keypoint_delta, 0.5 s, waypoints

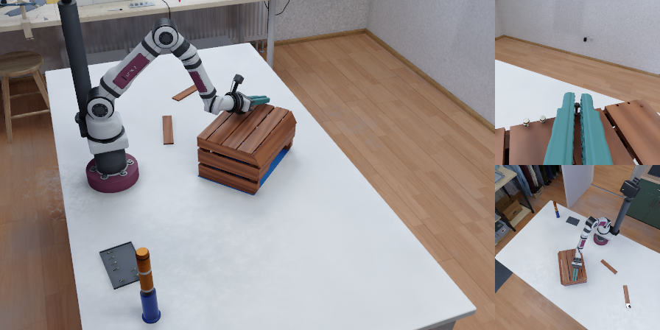R 78 959 1629, 70 30 65, 68 2 -73, 6. Camera 1144, 1 61 79, 100 -2 0

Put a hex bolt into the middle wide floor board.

R498501500505501495496500504
